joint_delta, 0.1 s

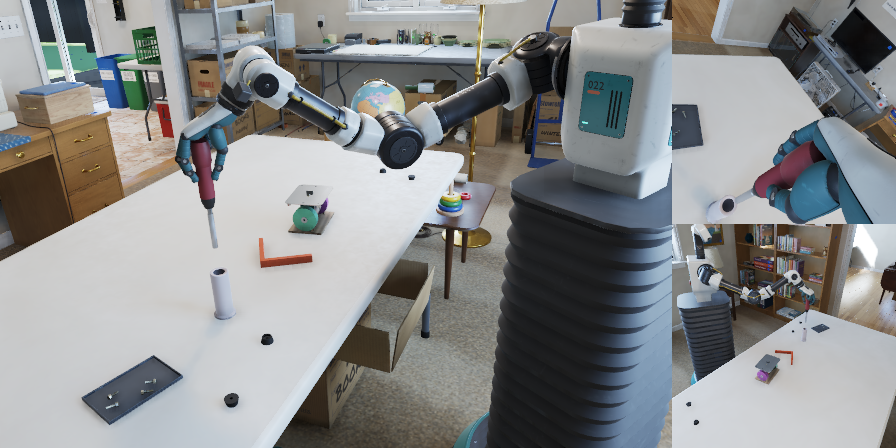R joints 61 22 64 4 -86 17, 650 -467 327, 7 1 -100, 86 -51 5, 22, tips 16 30 124, 23 66 126, 6 68 125, -10 43 56, -22 42 51. Torso joints 357. Base. Camera 1028 495 682, -52 -74 -43, -80 59 -4

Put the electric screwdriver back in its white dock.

R477503506505517506485t500523492i499494498m500485494r500500500l501499500 B500500500
